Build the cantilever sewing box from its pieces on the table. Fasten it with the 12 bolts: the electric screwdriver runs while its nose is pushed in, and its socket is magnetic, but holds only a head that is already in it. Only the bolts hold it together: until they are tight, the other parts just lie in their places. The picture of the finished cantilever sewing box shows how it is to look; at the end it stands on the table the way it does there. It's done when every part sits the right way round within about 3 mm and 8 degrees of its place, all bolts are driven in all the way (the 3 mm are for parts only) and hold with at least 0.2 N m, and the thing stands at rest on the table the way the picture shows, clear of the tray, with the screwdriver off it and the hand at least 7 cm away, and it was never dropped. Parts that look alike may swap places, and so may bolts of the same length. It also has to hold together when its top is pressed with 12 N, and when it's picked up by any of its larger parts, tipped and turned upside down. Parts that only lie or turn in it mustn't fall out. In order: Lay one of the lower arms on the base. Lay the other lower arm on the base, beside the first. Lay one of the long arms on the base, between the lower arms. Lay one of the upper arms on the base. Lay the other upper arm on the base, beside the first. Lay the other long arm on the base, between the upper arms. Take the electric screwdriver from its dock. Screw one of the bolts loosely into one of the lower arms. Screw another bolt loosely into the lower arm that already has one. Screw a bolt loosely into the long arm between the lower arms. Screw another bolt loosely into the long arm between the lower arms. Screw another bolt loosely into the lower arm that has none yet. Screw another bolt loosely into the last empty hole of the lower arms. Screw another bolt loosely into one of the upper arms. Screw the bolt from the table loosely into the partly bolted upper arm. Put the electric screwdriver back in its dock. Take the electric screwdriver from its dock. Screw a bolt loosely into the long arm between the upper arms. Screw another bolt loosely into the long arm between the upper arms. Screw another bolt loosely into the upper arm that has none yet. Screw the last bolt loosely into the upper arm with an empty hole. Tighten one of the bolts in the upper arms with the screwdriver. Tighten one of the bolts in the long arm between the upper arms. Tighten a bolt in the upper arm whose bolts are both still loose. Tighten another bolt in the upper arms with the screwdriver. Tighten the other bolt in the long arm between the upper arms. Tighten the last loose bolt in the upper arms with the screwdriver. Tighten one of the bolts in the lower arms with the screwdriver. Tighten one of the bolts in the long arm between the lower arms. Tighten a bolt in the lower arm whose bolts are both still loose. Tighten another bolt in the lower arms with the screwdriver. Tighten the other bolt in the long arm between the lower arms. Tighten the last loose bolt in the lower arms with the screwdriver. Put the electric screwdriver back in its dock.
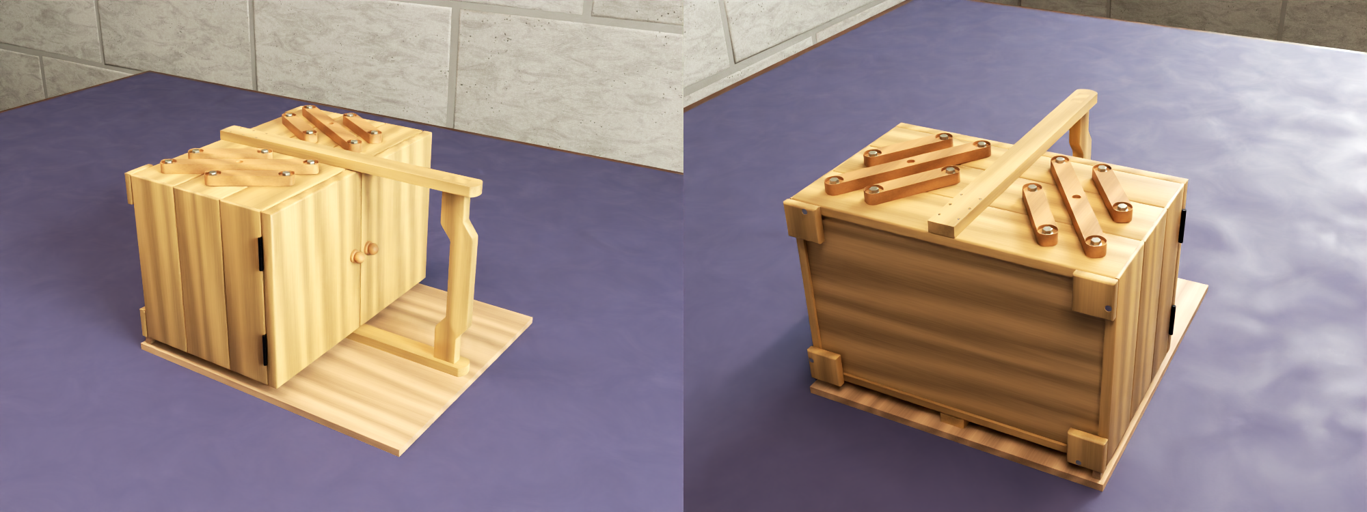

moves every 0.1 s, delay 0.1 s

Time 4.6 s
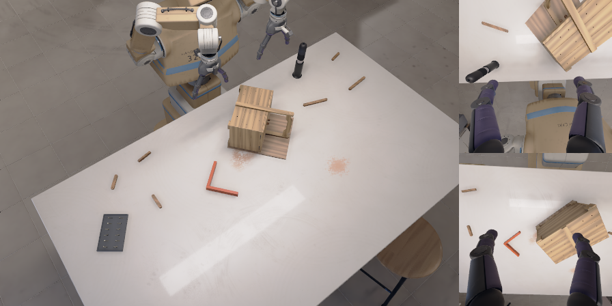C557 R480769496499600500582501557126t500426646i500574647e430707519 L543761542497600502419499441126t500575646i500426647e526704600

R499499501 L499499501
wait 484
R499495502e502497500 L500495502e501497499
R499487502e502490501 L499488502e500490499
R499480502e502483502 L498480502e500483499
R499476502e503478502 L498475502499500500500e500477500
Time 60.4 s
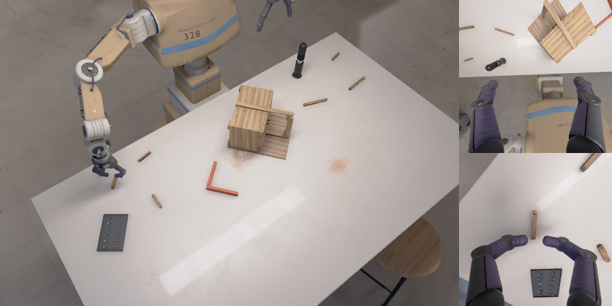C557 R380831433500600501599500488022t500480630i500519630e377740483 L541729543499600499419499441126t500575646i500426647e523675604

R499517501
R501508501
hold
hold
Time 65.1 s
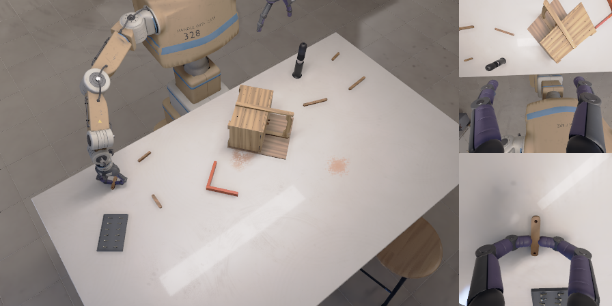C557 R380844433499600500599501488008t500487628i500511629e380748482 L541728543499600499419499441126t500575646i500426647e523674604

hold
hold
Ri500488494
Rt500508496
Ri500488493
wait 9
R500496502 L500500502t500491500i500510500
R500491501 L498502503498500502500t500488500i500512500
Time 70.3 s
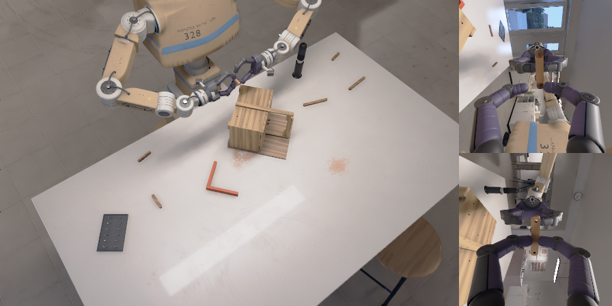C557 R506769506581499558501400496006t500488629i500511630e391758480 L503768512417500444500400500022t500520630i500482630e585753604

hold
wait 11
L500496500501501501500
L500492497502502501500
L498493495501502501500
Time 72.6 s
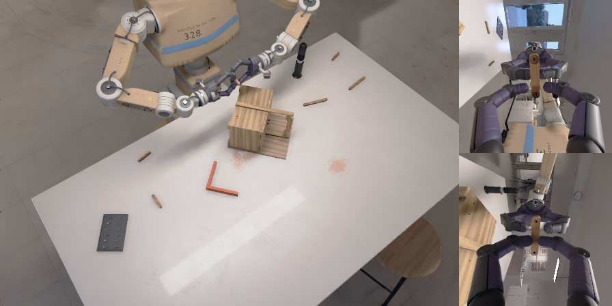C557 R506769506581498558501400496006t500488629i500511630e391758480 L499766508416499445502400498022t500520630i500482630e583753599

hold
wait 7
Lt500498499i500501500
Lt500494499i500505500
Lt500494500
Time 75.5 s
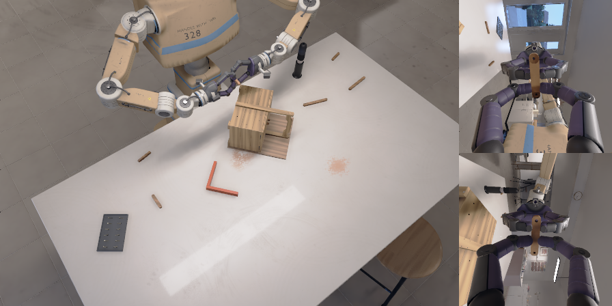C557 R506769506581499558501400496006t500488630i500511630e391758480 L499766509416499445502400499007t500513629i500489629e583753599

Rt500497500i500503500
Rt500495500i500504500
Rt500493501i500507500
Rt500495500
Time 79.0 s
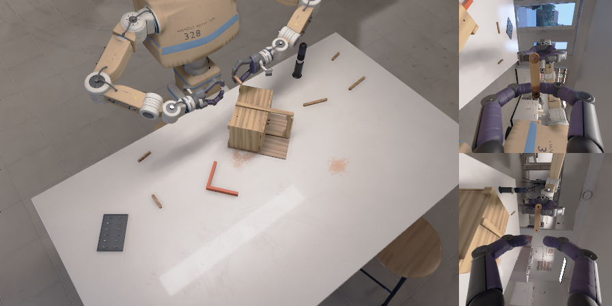C557 R493771492580516558517402504022t500481630i500519631e383749481 L502769512417517446488401488007t500512629i500489630e585744602

R489504472489501521500 L513507516515500481500
R487504474488502522500 L513507517515500481500
R484504476487502523500e517459498 L514508516515499481500
R482504481487502523500 L513508516515499480500
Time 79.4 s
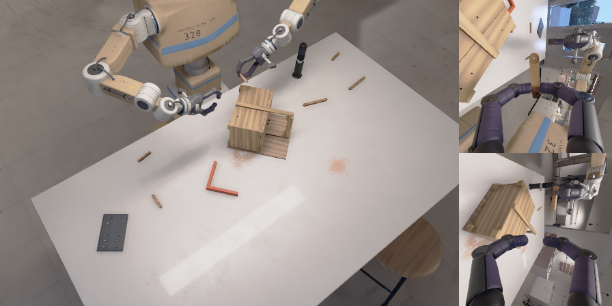C557 R486774480571549550547413518022t500481630i500519631e387734480 L508774518427550452462413467007t500512629i500489630e584728604

R480504484487502523500 L513508516515500480500
R478505488488502522500 L512508515515499481500
R476504490487503522500 L511508515515499480500e476464485
R473504493487503522500 L511509515516499480500
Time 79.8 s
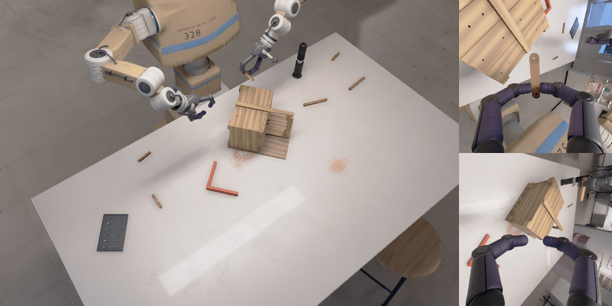C557 R476776473553577537572437529022t500481630i500519631e393721481 L514779525447577466441437450007t500512629i500489630e577712600

R470504497487503523500 L512509516515499480500
R469504499486503523500e512470510 L512510516515499480500
R469504501486503522500 L512510516515499481500
R468505501486503521500e512473512 L511509515514499481500
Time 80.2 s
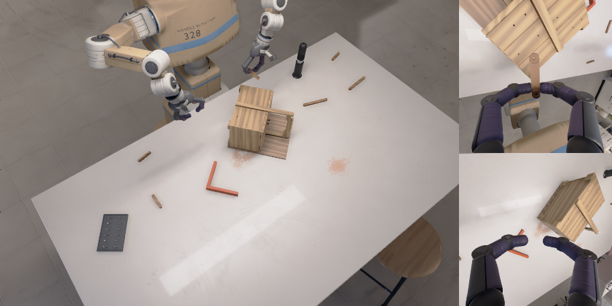C557 R461778471526595518589469533022t500481630i500519631e395710485 L521785532473595484428469438007t500512629i500489630e565701593

R469506502486503521500e513474513 L511510515514499481500
R474504502489503517500 L508508512511499484500
R483502501492502512500e511488506 L505506508508499489500
R491501501495501507500 L503504506505500493500
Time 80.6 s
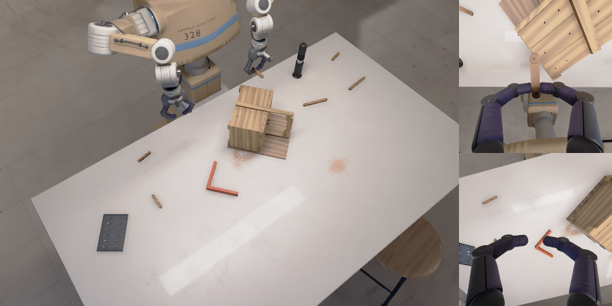C557 R450780470504600503595495532022t500481630i500519631e398703489 L526788537494600499425495434007t500512629i500489630e554697587

R497500502 L502501503
hold
hold
R500498502
B500499500
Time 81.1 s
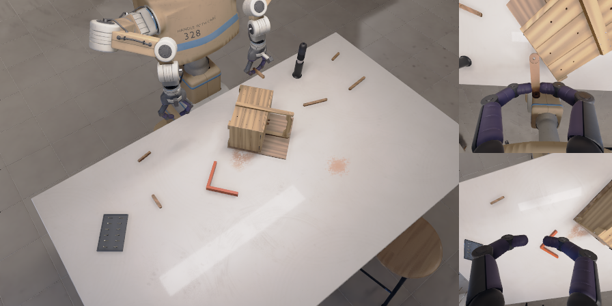C557 R449781470500600500595500532022t500481630i500519631e399701490 L527789538498600502425500434007t500512629i500489630e550697584

B504491500
B511478499
B517467499
B519462499
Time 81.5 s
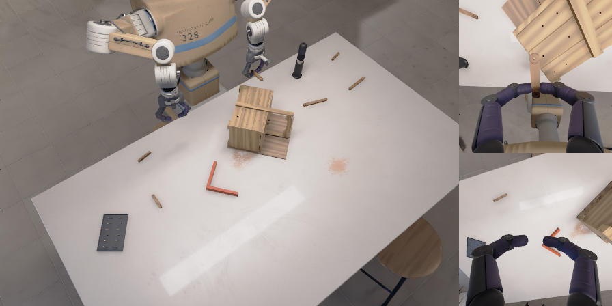C557 R446780465500600499595500532022t500481630i500519631e397701485 L524789532498600501425499434007t500512629i500489630e548697579

B517465499
B513474499
L501498506
hold
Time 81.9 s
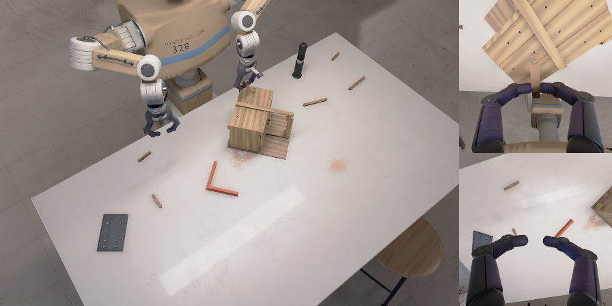C557 R437781450501600500595499531022t500481630i500519631e389700471 L516789517499600502425501434007t500512629i500489630e541697565

hold
hold
hold
hold
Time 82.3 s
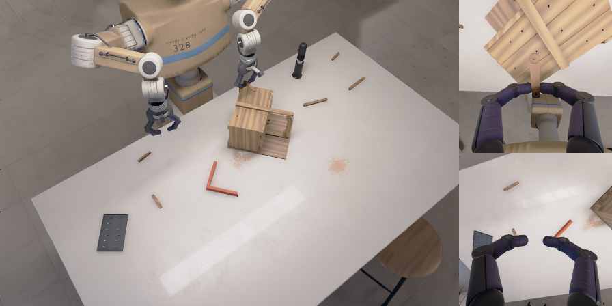C557 R438781451500600500595500531022t500481630i500519631e389701471 L516789518498600502425500434007t500512629i500489630e540697564

hold
hold
hold
hold
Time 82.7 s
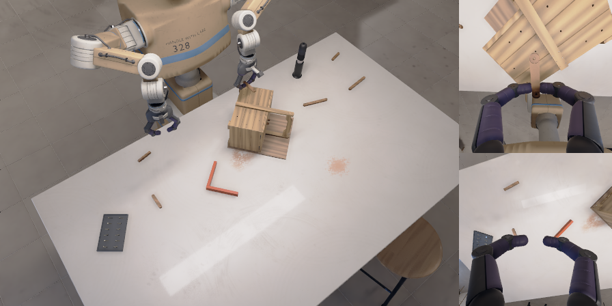C557 R438781451500600500595500531022t500481630i500519631e389701471 L516789518498600502425500434007t500512629i500489630e540697565

hold
hold
hold
L500502502
L500507501
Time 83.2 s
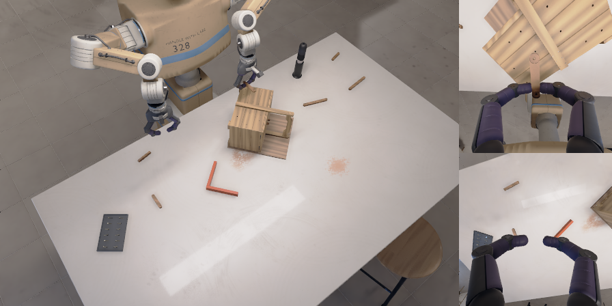C557 R438781451500600500595500531022t500481630i500519631e389701471 L516789518498600502425500434007t500512629i500489630e540697565

L500514501
L500521500
L500522501
L500516501
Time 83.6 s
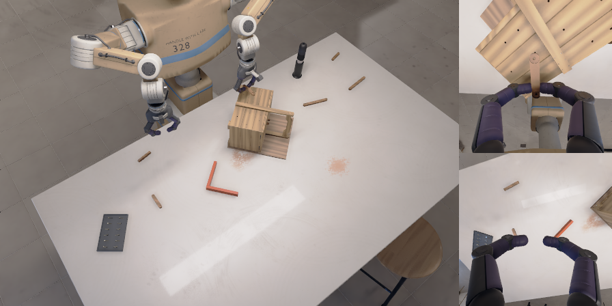C557 R438781451500600500595500531022t500481630i500519631e389701471 L516796518498600502425500434007t500512629i500489630e541701562

L500509502
L500503502
hold
L500499501
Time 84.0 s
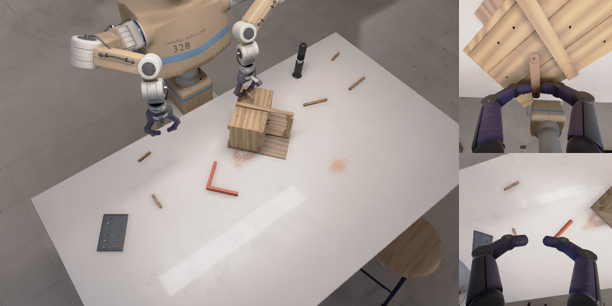C557 R438781451500600500595500531022t500481630i500519631e389701471 L516801518498600502425500434007t500512629i500489630e542704560

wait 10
Lt500493497
hold
hold
Lt500493496i500513492
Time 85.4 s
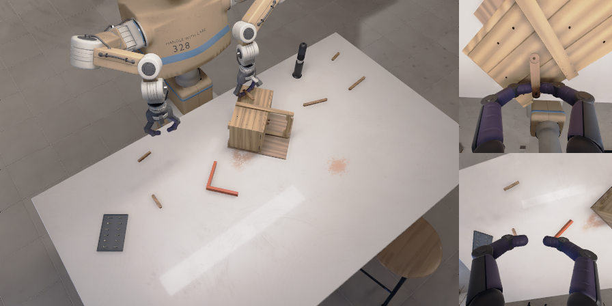C557 R438781451500600500595500531022t500481630i500519631e389701471 L516801518498600502425500434007t500513629i500489630e542704560

L500501501499499500500
L500502501498498500500
L500503501
L500503501t500494497i500511494
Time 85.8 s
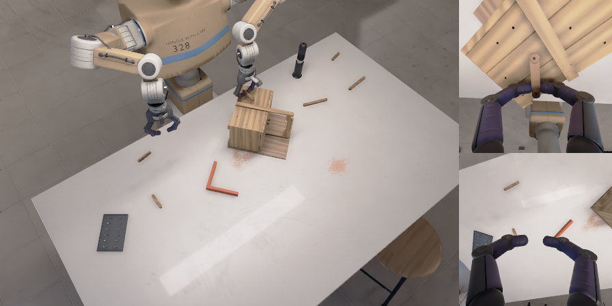C557 R438781451500600500595500531022t500481630i500519631e389701471 L516802517498600501426499433007t500513629i500489630e542704560

L500503502t500498499i500504498
L500503502499500500500t500501500i500499500
L500502501t500501500
L501501501
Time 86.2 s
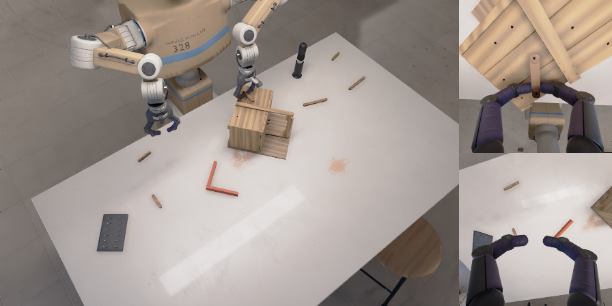C557 R438781451500600500595500531022t500481630i500519631e389701471 L516804517498600500426499433010t500514630i500488631e543705559

Lt500502500i500498500
L500500502t500503499
Li500498499
Lt500501500i500498500
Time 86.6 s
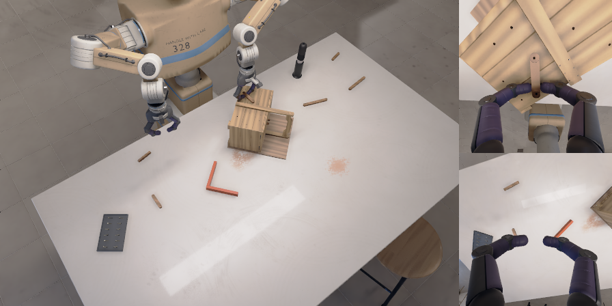C557 R438781451500600500595500531022t500481630i500519631e389701471 L516804517498600500426499433013t500516630i500486630e543706559

Li500498500
hold
hold
L500498501
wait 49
L500498502
R499502499 L500494502
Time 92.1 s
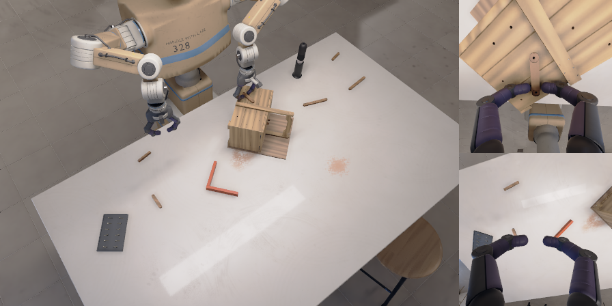C557 R438781451500600500595500531022t500481630i500519631e389701471 L516804517498600500426499433016t500517630i500484630e543705559

R497506495500499500500 L500489502
R495514489500497500500 L503481503500499500500
R494522483500496500500 L507473505500497500500t500503501i500497501
R492529479499495500500 L518475511500493500500
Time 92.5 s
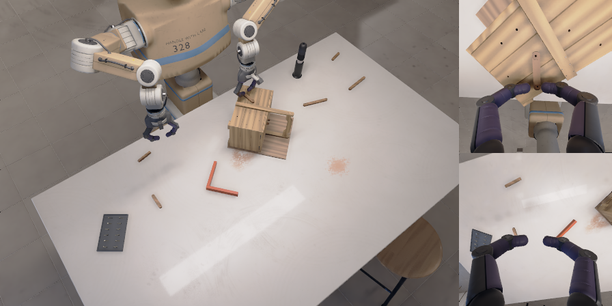C557 R436787446500600501594500535022t500481630i500519631e389705468 L517797518499600499427498431017t500517630i500484630e543701563

R490535475499494500500 L531481518500488501500t500502500
R491536473499494500500 L537486523501485501500i500498500
R490536472499494500500 L539488524501483501500
R489536471499494500500e506532488 L540489525501482500500e519495529
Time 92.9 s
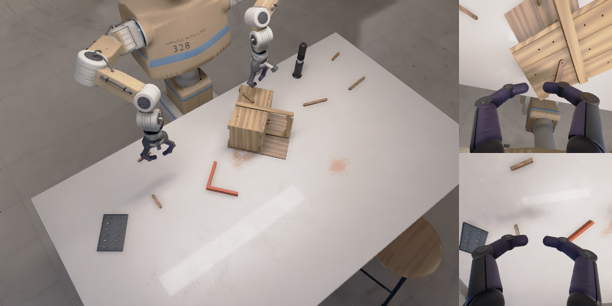C557 R432801435500600501591500542022t500481630i500519631e390712465 L530791525497600499441498419021t500519630i500481631e551698572

R490536471499494499500 L539490526501483500500
R489538470499494499500e511537490 L539490527501483500500
R491537471498494500500e515538492 L540490528501483500500
R492537475498495500500 L539491527501483500500
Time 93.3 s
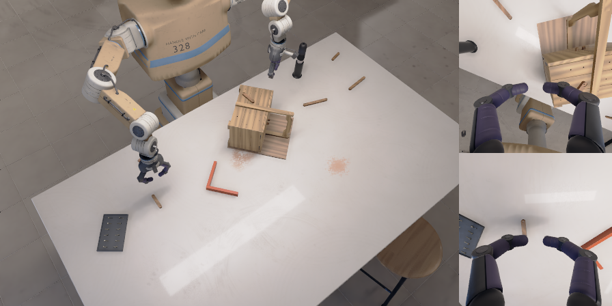C557 R427818421500600501587500550022t500481630i500519631e394725460 L548786535497600499464498407022t500519630i500481631e560697586

R493536479499495500500e521536497 L538491525501484500500
R495533486 L536491523501485500500e509499520
R498529494e515529501 L532493520501487500500
R500521499498499500500 L523494515500490499500
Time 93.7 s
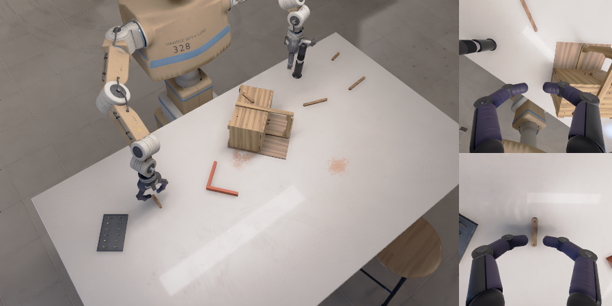C557 R425834413499600501584500555022t500481630i500519631e401740458 L564783545496600499487498401022t500519630i500481631e566698599

R500516501 L514496510500494499500
R500507500499500499500 L507496504
L502498502
hold
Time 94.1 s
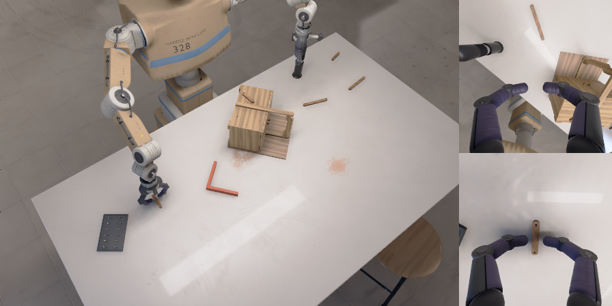C557 R425840412499600500583501556022t500481630i500519631e403746458 L570782548497600498495498400022t500519630i500481631e567698603

hold
hold
L499499501
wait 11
R500500502
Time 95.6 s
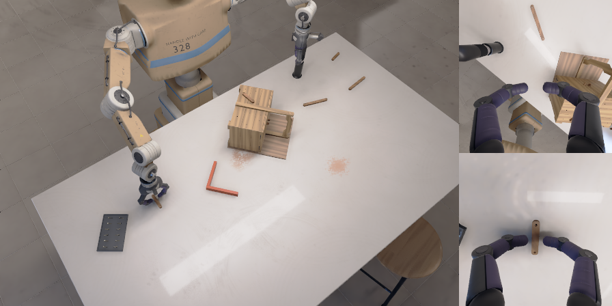C557 R425840412500600500583501556022t500481630i500519631e403746458 L570782548497600499495498400022t500519630i500481631e567698603

R500501503
R499502502
R499502501
R499502501
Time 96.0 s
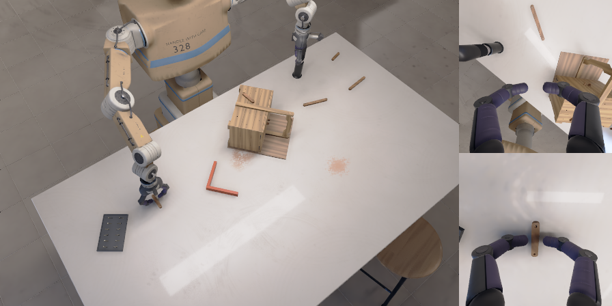C557 R425842412500600500583501555022t500481630i500519631e404747459 L570782548497600499495498400022t500519630i500481631e567698603

R499503502
R499503502
R499502502
R499502502
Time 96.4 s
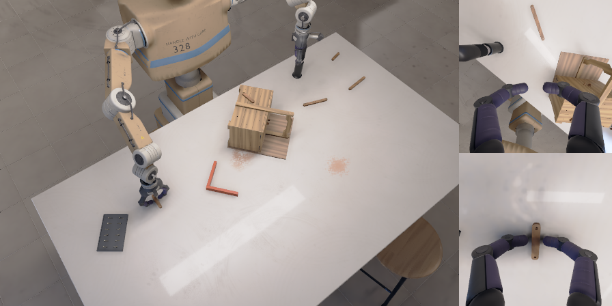C557 R425843412500600500583501555022t500481630i500519630e404749459 L570782548497600499495498400022t500519630i500481631e567698603

R499498502
hold
R500498501
hold
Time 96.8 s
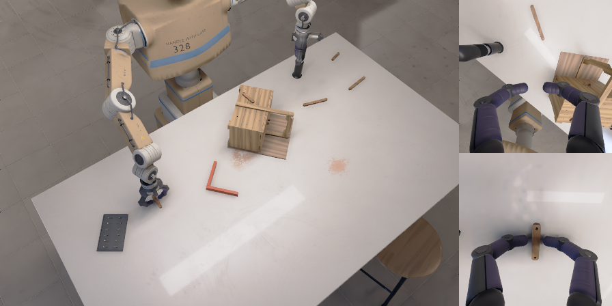C557 R425843412500600500583501555022t500480630i500519630e404749459 L570782548497600499495498400022t500519630i500481631e567698603

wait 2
Rt500502500i500498500
Rt500505500i500495500
hold
Rt500504500i500495500
